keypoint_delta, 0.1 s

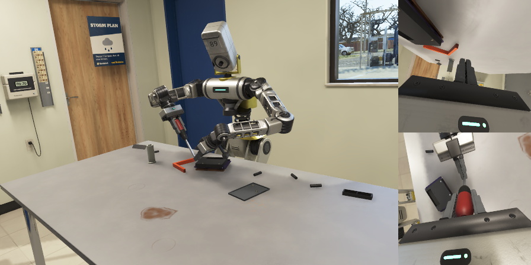R -115 317 1431, 39 86 -32, -67 3 -74, 30. L -48 444 1376, -58 66 47, -64 -1 -77, 1. Base. Camera 549, -2 23 97, 100 9 0

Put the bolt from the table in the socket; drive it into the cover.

R502498500485507498512496503 L500500500504499503498499496 B500500500
